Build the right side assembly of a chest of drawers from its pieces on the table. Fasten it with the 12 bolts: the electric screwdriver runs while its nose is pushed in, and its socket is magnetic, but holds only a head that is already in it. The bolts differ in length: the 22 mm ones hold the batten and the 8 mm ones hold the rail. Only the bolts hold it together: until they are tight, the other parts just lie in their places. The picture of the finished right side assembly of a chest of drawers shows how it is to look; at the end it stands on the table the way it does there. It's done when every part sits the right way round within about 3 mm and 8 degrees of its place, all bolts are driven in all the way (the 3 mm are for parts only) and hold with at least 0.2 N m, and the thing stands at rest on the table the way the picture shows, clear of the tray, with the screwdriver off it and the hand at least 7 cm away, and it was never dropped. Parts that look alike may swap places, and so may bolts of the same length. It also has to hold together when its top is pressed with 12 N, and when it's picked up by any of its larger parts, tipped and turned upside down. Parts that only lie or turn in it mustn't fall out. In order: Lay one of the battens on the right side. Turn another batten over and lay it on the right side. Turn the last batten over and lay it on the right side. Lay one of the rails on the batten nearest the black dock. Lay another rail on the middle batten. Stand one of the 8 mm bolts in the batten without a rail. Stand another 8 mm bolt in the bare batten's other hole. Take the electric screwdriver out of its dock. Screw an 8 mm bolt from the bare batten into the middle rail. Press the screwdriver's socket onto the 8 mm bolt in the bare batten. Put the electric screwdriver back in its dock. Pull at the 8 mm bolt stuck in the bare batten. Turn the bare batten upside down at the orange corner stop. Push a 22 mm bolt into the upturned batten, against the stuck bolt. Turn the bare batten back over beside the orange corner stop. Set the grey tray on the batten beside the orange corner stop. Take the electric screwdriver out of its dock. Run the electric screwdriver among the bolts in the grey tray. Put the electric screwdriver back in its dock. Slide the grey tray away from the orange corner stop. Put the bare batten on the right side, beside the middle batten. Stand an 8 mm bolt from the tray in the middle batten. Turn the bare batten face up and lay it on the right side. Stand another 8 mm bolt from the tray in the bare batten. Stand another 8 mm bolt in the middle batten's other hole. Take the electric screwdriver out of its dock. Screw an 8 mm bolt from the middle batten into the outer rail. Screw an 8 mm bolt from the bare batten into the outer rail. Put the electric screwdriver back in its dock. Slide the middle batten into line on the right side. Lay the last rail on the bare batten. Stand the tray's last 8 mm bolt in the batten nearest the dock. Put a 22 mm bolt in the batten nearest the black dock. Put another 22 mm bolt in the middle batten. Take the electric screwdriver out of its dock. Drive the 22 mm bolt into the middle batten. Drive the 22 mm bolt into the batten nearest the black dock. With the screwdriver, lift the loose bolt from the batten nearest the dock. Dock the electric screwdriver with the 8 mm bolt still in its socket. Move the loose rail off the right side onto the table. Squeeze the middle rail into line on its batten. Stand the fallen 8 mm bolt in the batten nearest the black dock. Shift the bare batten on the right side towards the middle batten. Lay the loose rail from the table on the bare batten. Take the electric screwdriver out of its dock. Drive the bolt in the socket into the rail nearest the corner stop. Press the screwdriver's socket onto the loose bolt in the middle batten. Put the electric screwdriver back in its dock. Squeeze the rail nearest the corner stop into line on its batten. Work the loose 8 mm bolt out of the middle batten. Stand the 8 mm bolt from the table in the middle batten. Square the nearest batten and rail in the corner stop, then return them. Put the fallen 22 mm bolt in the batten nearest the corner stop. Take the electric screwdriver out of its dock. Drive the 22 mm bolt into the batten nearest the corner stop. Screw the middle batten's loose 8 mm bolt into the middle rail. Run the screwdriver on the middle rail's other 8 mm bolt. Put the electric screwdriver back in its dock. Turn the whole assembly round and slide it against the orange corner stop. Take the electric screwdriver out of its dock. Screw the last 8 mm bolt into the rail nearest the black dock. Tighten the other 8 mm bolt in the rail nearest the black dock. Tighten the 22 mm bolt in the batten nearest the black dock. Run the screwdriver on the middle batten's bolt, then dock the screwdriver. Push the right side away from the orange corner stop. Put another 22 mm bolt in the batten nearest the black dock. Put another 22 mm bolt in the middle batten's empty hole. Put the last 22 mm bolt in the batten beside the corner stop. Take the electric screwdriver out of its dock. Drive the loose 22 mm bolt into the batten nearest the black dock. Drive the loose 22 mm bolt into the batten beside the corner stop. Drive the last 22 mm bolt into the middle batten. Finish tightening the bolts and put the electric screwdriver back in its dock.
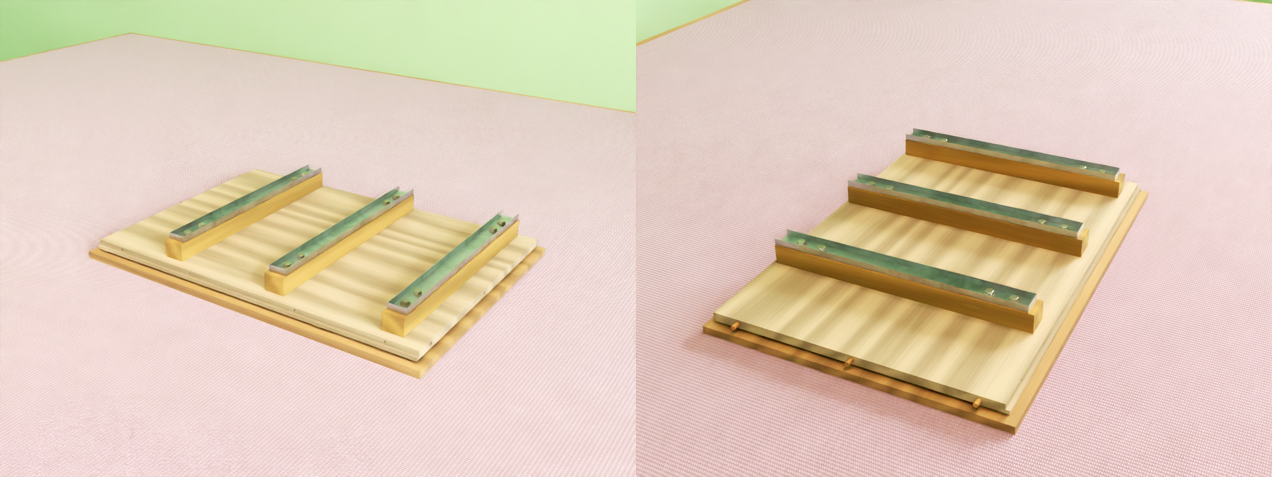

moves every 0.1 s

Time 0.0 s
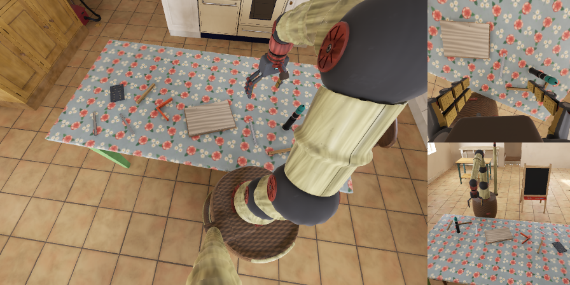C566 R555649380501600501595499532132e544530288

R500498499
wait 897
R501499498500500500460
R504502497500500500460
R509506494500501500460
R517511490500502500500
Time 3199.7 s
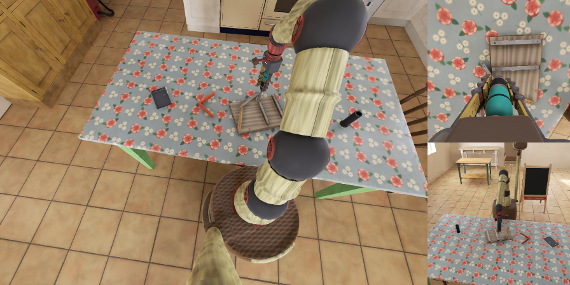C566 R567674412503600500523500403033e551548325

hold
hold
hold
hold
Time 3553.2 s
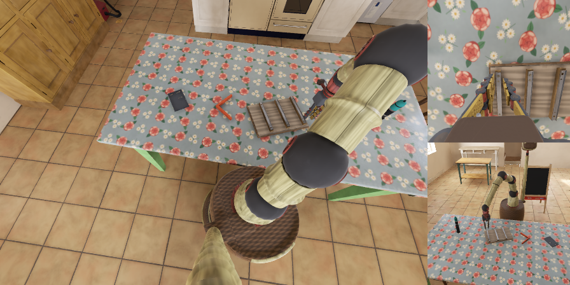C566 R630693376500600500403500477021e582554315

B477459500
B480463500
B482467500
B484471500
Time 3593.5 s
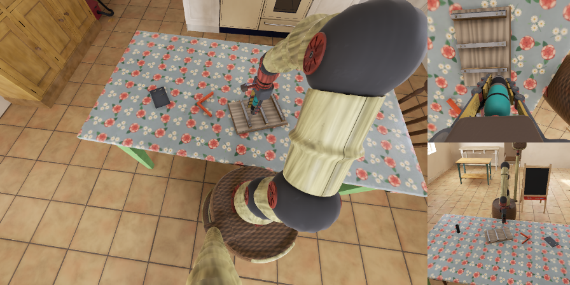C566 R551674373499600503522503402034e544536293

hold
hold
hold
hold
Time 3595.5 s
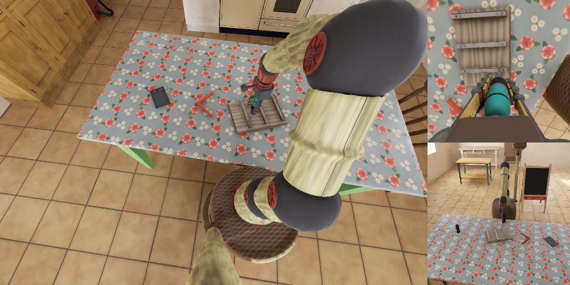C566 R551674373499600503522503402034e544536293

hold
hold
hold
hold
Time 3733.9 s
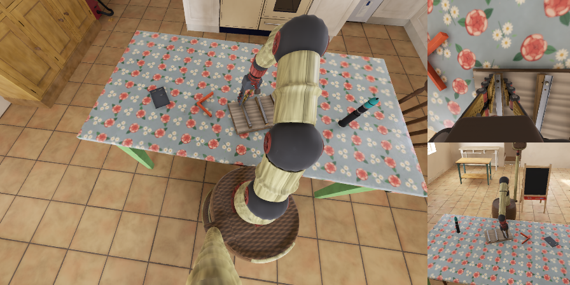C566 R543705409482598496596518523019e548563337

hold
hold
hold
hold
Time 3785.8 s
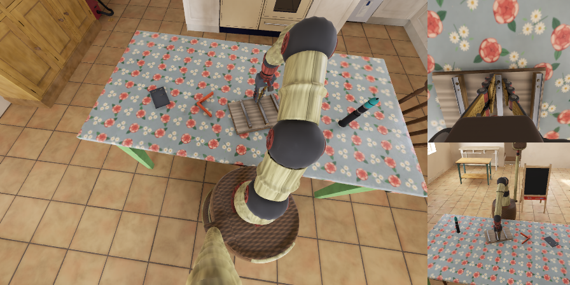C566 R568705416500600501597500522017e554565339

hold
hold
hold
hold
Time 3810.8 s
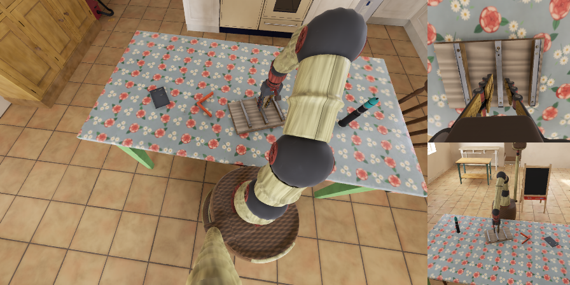C566 R571699396500600500597500522028e555554324

R499498500501503500500
R499498502500508500500
R498498505500515500500
R498498507500521500504
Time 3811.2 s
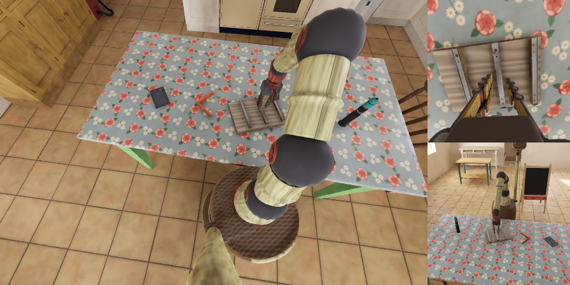C566 R571698397500600501599500510034e555554325

R498498508500526500496
R498498510500531500500
R497498511500533500500
R497498510500533500500
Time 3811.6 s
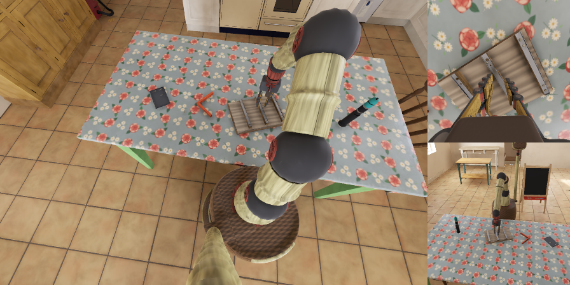C566 R571698401500600501594500467030e555555328

R497498510500533500500
R497497510500533500500
R497497511500533500500
R498498511501533499500
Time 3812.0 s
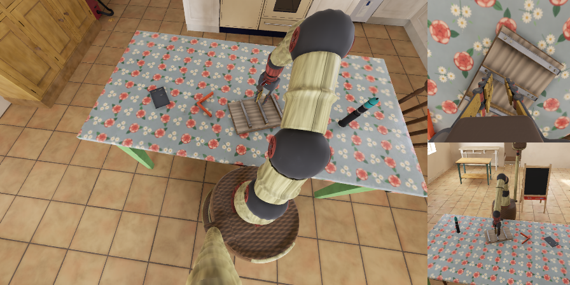C566 R570698406500600500568500427030e554557330

R498498510501533499500
R497497511501533500500
R497497511500533500500
R497499511500533500500
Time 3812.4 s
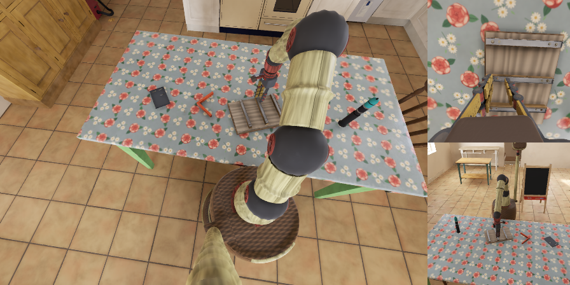C566 R569698411501600501525500403030e554559333

R497499510500532500500
R497500509501529500500
R498502507501523500500
R499503505501517500500
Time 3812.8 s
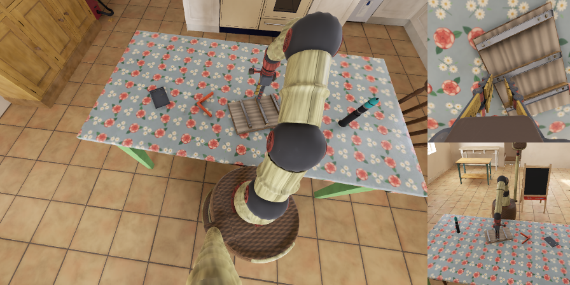C566 R568699415501600501487501401030e554561336

R500504502500511500500
R500504500500506500500
R500502500
hold
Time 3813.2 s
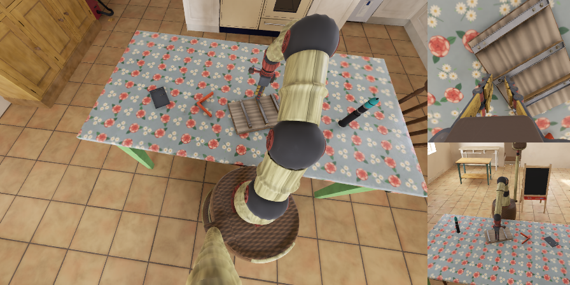C566 R568701416500600500472500404030e554563337

hold
hold
hold
R499499499
hold
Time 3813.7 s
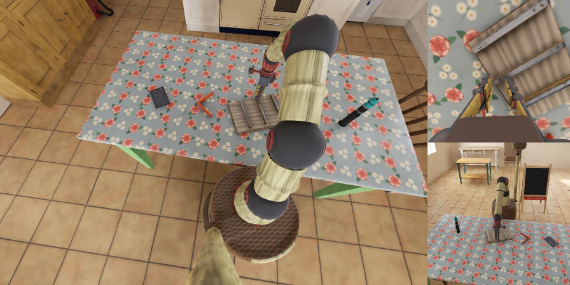C566 R568701416500600501473501404030e554563338

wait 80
R499499498
hold
R500500499
hold
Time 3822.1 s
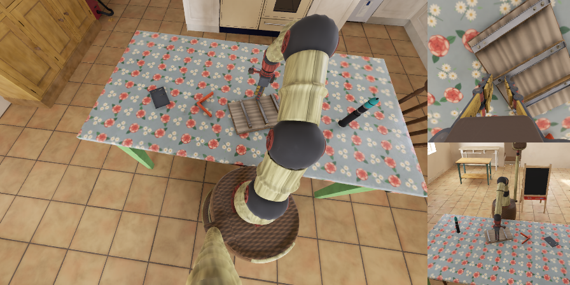C566 R567702416500600501473501404030e554563338

R500500499
hold
R499500499
hold
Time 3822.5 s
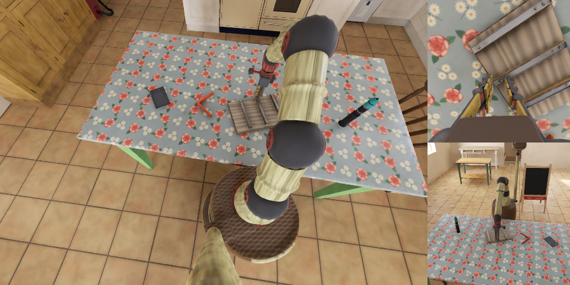C566 R568702416500600501473501404030e554564338

hold
R500500498
hold
R499498499
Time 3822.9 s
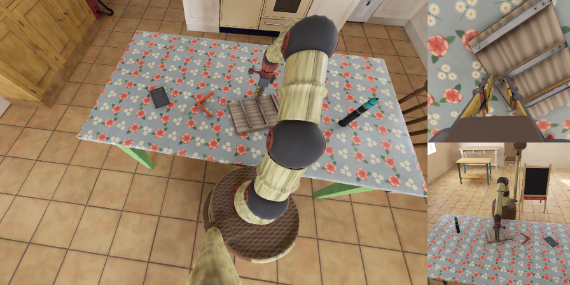C566 R568702416500600501473501404030e554564338

R499498499
hold
hold
hold
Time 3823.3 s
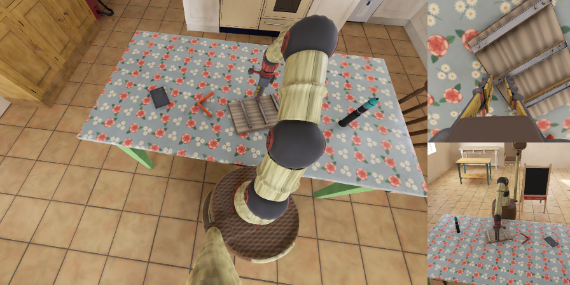C566 R567702416500600500473500404030e554564338

hold
hold
hold
hold
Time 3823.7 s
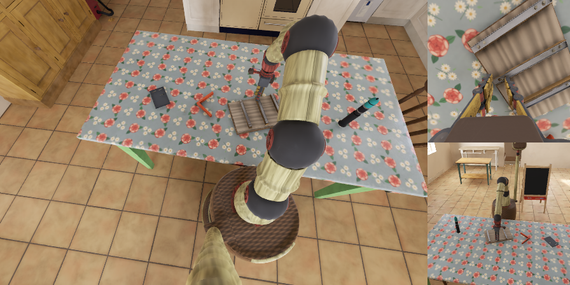C566 R567702416500600501473501404030e554564338

hold
hold
hold
hold
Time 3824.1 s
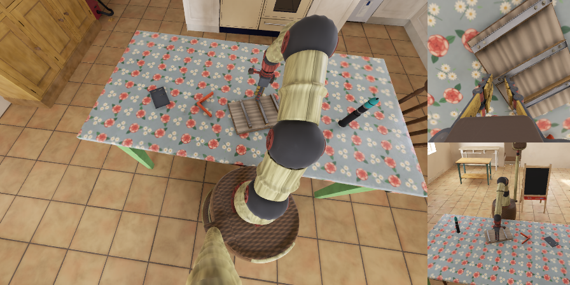C566 R567702416500600501473501404030e554564338

hold
hold
hold
hold
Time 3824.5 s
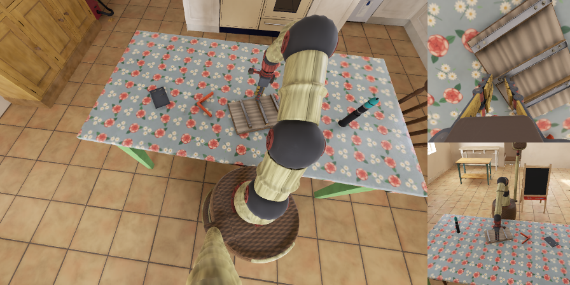C566 R567702416500600501473501404030e554564338

hold
hold
hold
hold
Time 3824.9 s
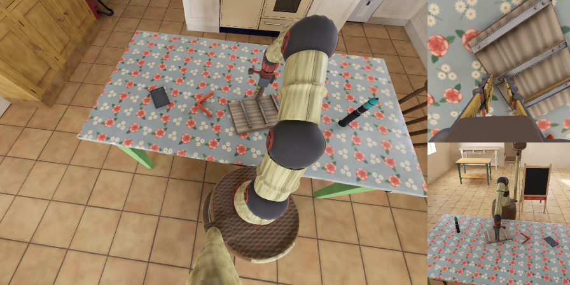C566 R567702416500600501473501404030e554564338

hold
hold
hold
hold
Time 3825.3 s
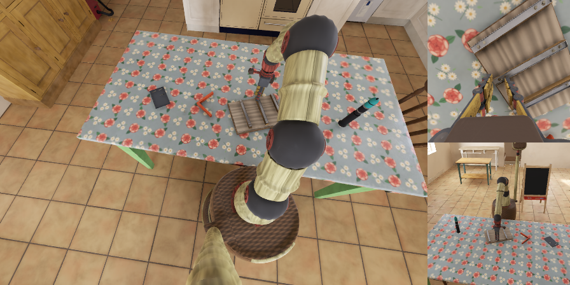C566 R567702416500600500473501404030e554564338

hold
hold
hold
hold
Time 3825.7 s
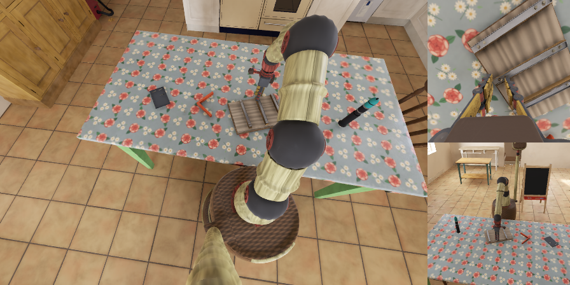C566 R567702416500600501473501404030e554564338

R500498498
R500498499
hold
hold
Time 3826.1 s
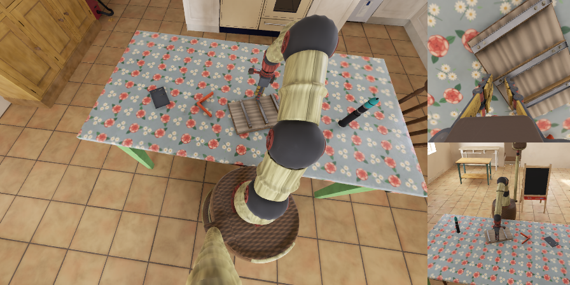C566 R568702416500600501473501404030e554564338

R500498500
R500497501
hold
R499498500
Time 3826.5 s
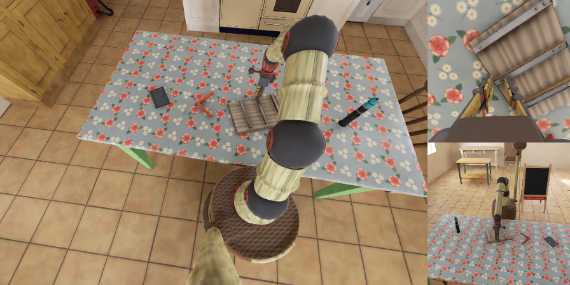C566 R568702416500600501473501404030e554564338

R499499500
R500498500
hold
hold
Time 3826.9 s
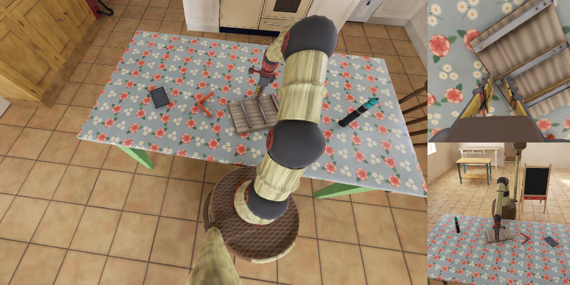C566 R568702417500600501473501404030e554564338

R500498500
hold
R499497500
hold
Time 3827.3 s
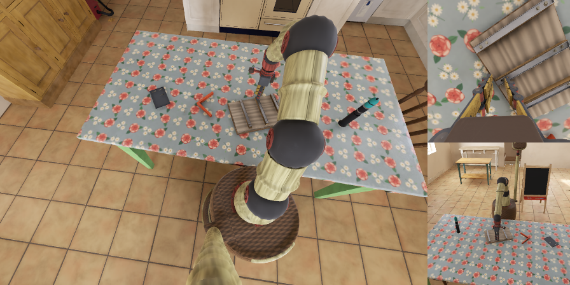C566 R568702417500600500473501404030e554564339

R500497499
hold
hold
hold
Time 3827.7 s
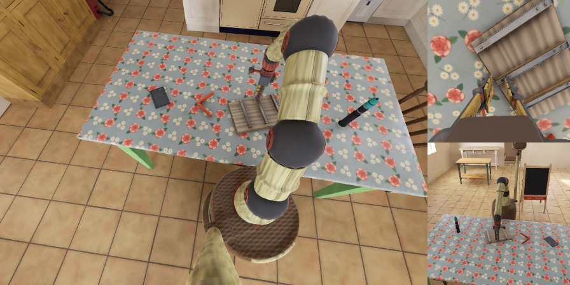C566 R568702417500600501473501404030e554564338

hold
hold
hold
hold
